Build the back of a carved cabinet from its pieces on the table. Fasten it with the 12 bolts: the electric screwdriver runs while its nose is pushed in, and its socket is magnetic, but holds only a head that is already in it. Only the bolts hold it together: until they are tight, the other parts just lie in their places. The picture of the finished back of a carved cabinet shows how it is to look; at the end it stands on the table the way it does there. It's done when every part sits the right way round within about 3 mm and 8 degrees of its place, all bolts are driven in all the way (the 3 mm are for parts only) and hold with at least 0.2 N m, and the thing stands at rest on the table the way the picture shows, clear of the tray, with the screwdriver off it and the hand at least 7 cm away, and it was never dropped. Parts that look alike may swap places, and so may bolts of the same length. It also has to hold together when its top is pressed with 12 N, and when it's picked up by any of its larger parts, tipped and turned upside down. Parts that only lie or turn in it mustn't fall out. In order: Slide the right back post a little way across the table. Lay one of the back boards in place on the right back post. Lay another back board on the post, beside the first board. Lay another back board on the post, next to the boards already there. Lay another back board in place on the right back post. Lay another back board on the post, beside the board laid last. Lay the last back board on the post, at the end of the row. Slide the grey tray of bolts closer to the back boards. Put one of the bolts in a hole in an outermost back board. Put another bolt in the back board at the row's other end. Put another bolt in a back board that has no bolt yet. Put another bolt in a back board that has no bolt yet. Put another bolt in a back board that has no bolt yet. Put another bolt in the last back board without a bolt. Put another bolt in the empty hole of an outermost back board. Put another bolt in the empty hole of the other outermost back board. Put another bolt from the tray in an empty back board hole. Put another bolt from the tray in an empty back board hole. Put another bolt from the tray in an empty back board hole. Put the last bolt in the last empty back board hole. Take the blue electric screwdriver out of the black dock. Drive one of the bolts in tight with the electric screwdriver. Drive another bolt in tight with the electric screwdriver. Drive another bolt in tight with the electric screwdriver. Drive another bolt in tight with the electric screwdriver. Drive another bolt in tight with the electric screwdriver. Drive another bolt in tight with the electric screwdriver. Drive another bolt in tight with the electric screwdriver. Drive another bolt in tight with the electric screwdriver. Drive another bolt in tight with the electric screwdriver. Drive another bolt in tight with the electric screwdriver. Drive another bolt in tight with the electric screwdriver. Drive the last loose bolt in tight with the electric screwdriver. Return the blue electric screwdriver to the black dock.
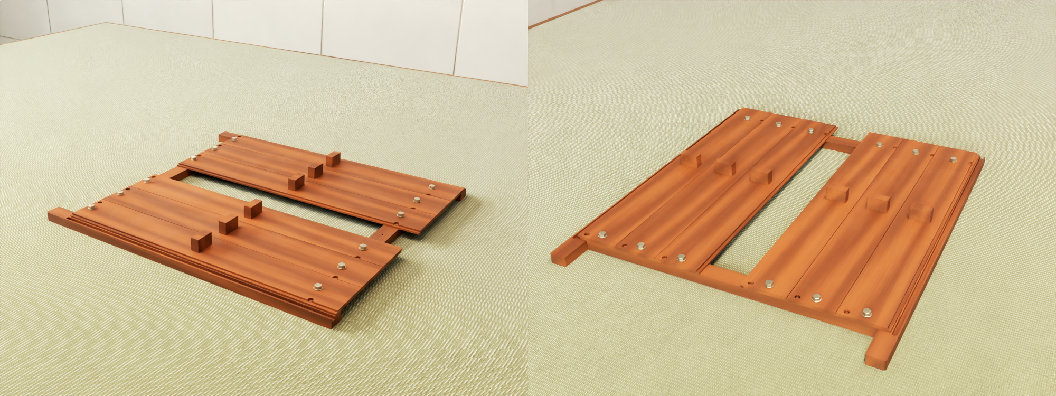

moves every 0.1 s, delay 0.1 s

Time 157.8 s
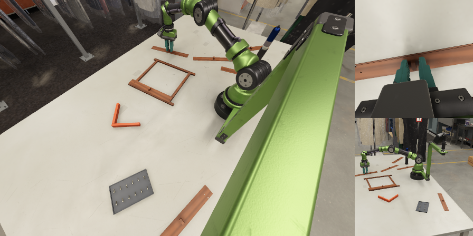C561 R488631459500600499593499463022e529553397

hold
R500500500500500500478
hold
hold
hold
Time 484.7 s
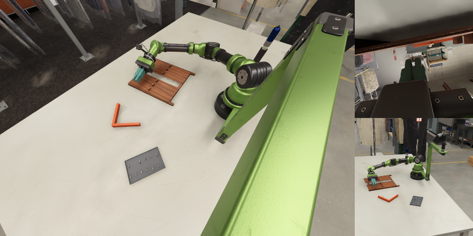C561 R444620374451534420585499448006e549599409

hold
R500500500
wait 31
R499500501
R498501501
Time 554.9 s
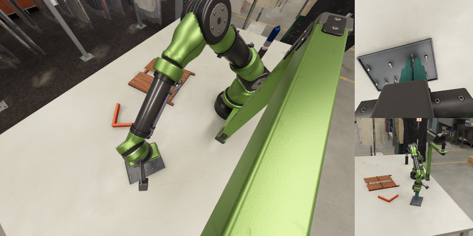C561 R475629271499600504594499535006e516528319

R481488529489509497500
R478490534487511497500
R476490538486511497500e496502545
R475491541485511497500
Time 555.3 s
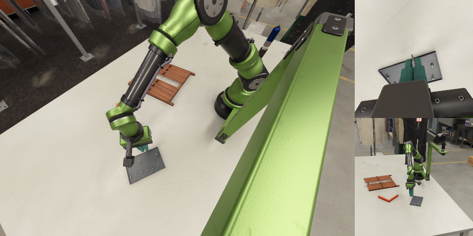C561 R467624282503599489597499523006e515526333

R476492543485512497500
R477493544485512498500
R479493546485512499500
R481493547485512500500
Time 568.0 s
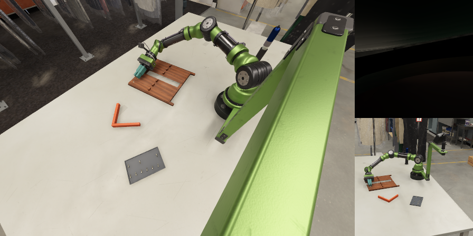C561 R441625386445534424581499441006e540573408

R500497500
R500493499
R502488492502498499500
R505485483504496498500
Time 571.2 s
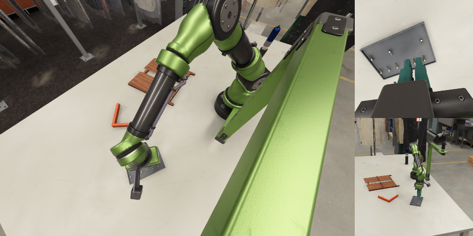C561 R477623266501600500597499523010e519526317

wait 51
R500504498e497503501
R501508497
R501513495
R501516494
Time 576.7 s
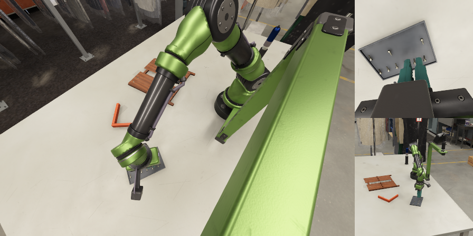C561 R477625265501600500597499523010e518527317

R501514496
R500511498
R500507499
R500504500
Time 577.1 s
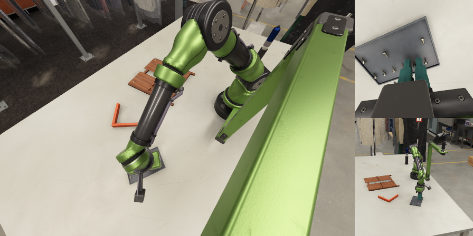C561 R477631263501600500597499523010e516530315

hold
hold
R500500500500500500490
hold
hold
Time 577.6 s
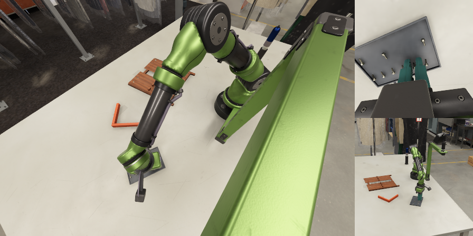C561 R477632263501600500597499523010e515531315

hold
hold
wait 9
R499497500
R499495502
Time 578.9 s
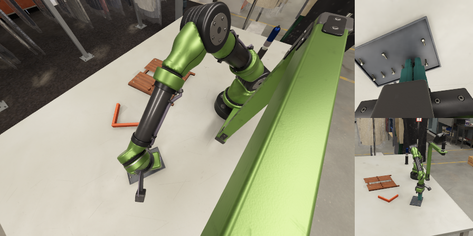C561 R477632263501600500597499523006e515531315

R498494506
R498495509
R498499509
R499505506
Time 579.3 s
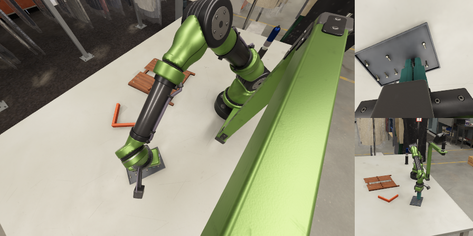C561 R476629266501600500597499523006e516529317

R499506504
R499505502
hold
hold
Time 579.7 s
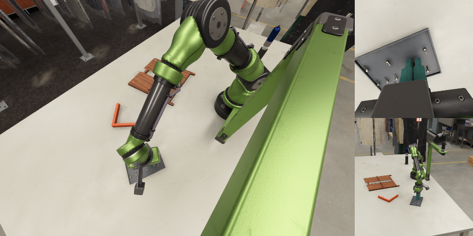C561 R476632267501600500597499523006e515529317

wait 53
R500500500500500500514
R500500500500500500504
R500499500
R500497500
R500493500501500500500
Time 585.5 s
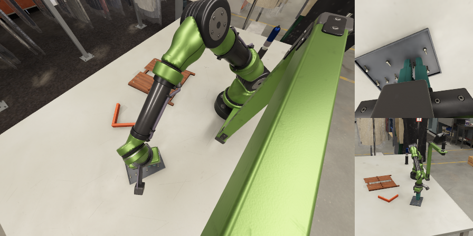C561 R476631267501600500597499523017e515530317

R500489501
R500486502502500501500
R500485504503500501500
R499488504
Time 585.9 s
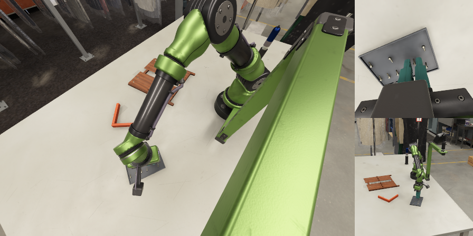C561 R476626268500600502597499523010e517527317

R499492504502500500500
R500495502502500500500
R500498501
hold
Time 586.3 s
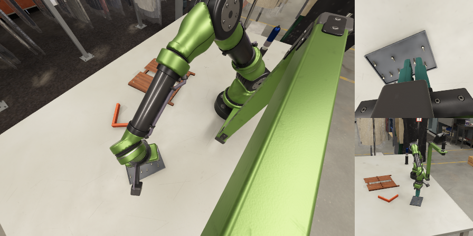C561 R476623269500600505597499523010e519526317

hold
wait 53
R500500499
R501503496
R502507492e495506497
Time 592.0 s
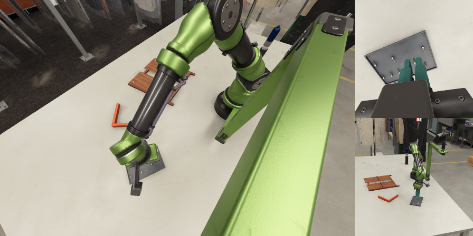C561 R476623269500600505597499523010e519526317

R503512488500499500500e491511496
R503515486e490514495
R502514489500499500500
R501511494
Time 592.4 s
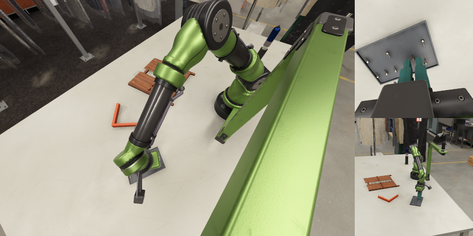C561 R477629264500600506597499524010e516530315

R500508498
R500505499
hold
hold
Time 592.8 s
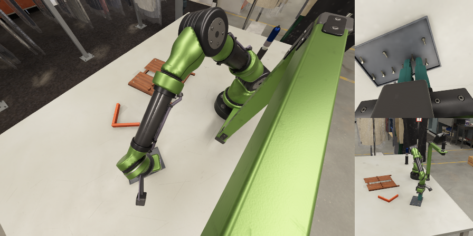C561 R477632263500600506597499524010e515532314

R500500500500499500490
hold
hold
hold
hold
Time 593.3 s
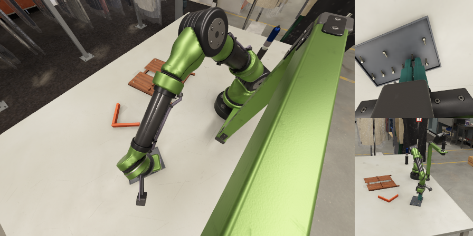C561 R477632263500600506597499525006e515532314

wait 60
R500498501
R500495501
R500492504499502500500
R499489511497503500500
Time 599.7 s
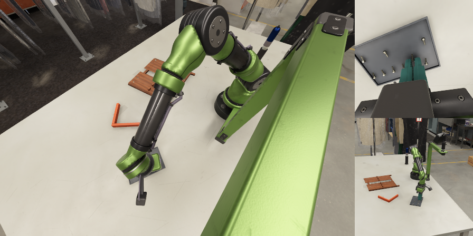C561 R477630263500600505597499525006e515532314

R499487522495505499500
R499487533492507498500
R499489542490510498500
R498491548488511498500e510483550
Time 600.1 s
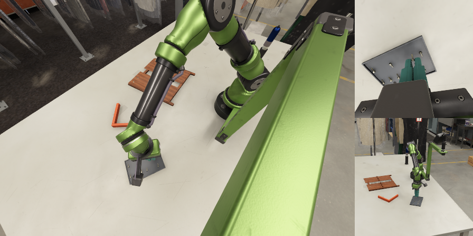C561 R476625274501600496599500516006e517525324

R498492550488511498500
R498492550488511499500
R497492550488511500500
R497492551487512500500
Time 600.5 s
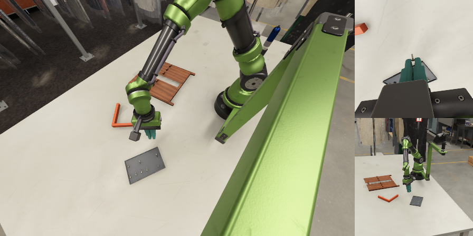C561 R476621295500597478600500500006e523519344

R497493551487512500500e520499549
R497494551488511501500
R496495552488511502500
R496496552487512502500
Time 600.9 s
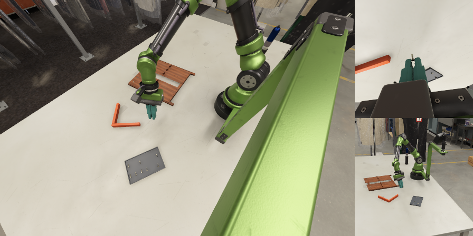C561 R474618317494591460599499483006e532518364

R496496552487512503500
R496497551488511503500
R496498552489511504500e527519540
R495499553489512504500
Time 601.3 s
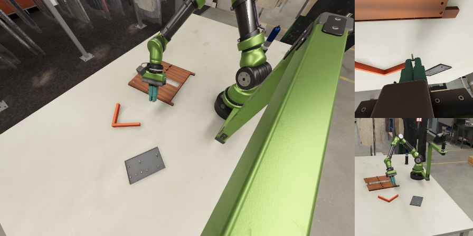C561 R472616339482582446594499467006e542522382

R495499553488512505500
R495499552488511506500
R495499552489511506500
R494500552490512506500
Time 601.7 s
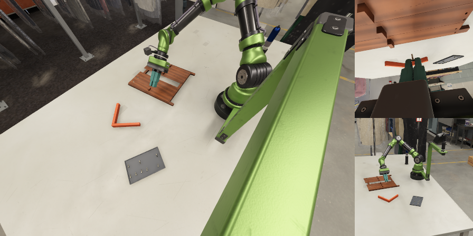C561 R470616361465569437587499451006e554532398

R494500553490512507500e524531523
R495500554490512508500
R495501554490512508500
R495501554491512508500
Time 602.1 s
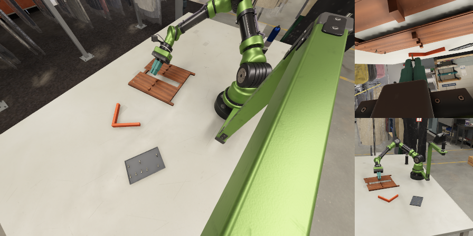C561 R467615384447555435577499437006e564545407

R495502553491511509500
R494504551492511509500
R495508542494509507500
R497510531496507505500
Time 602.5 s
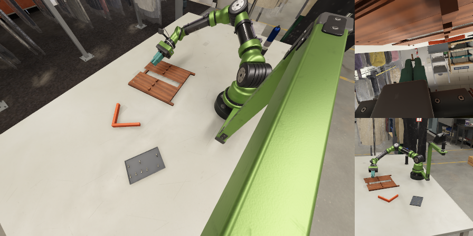C561 R465617406431539439566499425006e569559413

R498510519497504504500e502522504
R499508509
R499506502500501500500
hold
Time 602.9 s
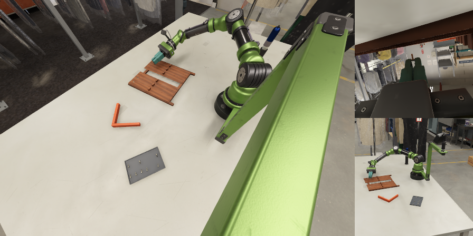C561 R464620414427534441563499422006e569568415

hold
hold
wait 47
R500500501
R499500502
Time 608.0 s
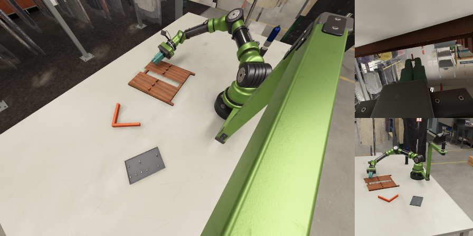C561 R464621413427534441562499422006e569568415

R498501502
R497502503
R497502504
R496501505
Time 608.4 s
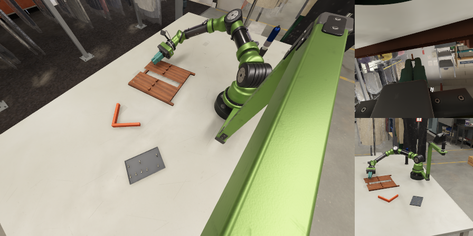C561 R463621415427534441562499422006e568569415

R496501506
R496502505
R496502505
R495501505
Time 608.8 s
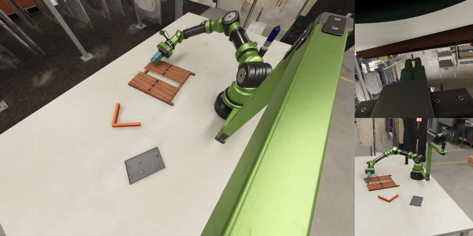C561 R462622417427534441562499422006e565570415

R496501505
R496501505
R496501505
R497502504
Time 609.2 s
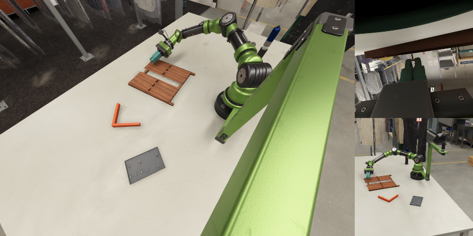C561 R460622419427534441562499422006e563571414

R499503502
R500503501
hold
R500502500
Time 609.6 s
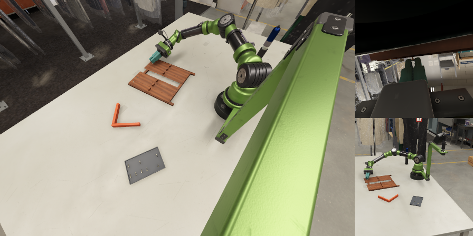C561 R459624420427534441562499422006e561573414

R500502500
R500503500
hold
R500502500
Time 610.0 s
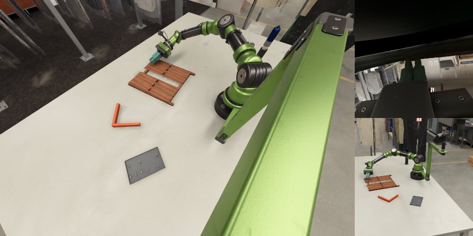C561 R459624420427534441562499422006e561573414

R500502500
hold
hold
hold
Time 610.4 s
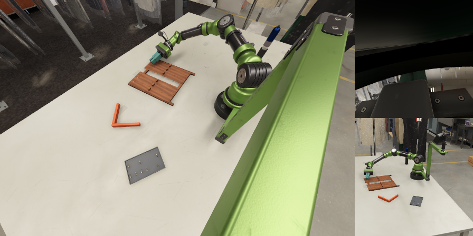C561 R459625420427534441562499422006e561574414

hold
hold
hold
hold
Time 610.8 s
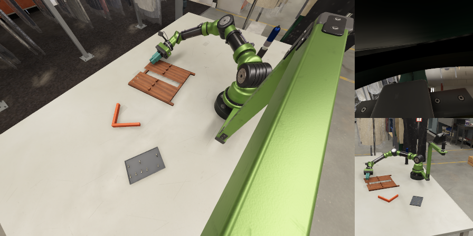C561 R459625420427534441562499422006e561574414

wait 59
R500500500500500500514
R500500500500500500504
R500499500
R500496500
R500493498
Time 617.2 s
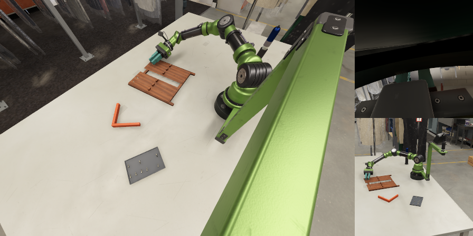C561 R459625420427534441562499422020e561574414

R499489491501498499500
R498486483503496497500
R497487471505493494500
R496490460507490492500e491472494
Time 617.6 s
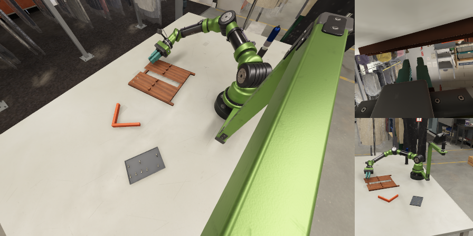C561 R459621416429537440564500423010e561568414

R495493452508488491500
R494494448509488492500
R495496447510488492500
R496497448510488492500
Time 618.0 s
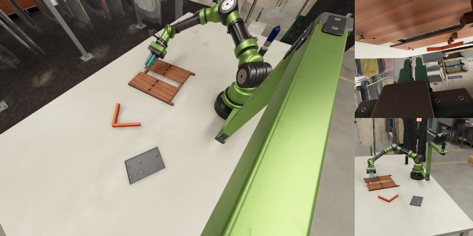C561 R457617397444552435576499435010e556556410

R497497448509488493500
R498497448509489494500e479476481
R499498448510489494500
R500498449510489494500
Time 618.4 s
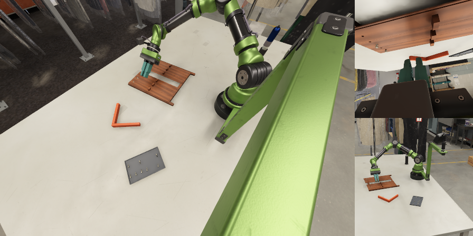C561 R456616374462566435586499448010e547543402

R501499449510490495500
R502500449510490496500e480481474
R504501449510490496500
R505500449509490496500
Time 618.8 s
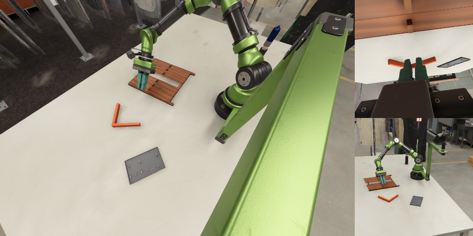C561 R456616352477578442593499462010e538534391

R507501449509490497500
R509501449510490497500
R511502449510490497500
R511502450510490498500
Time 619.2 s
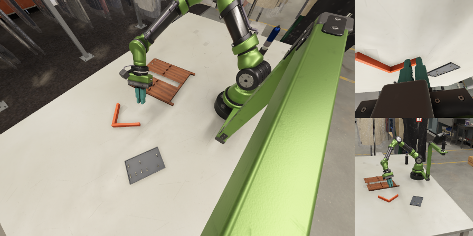C561 R459617330489587451597499476010e530527377

R513503451510490499500e487491465
R514503451510490499500
R515504453511490499500
R516505453511490499500
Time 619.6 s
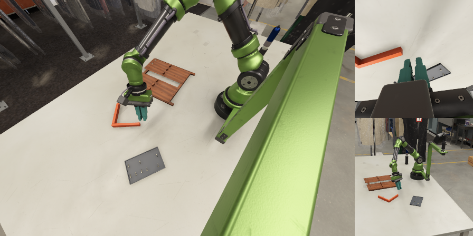C561 R465618309498593464600499491010e524522361

R517505453511490500500
R518506454511489501500
R519506454512489501500e493503460
R519506455512489501500
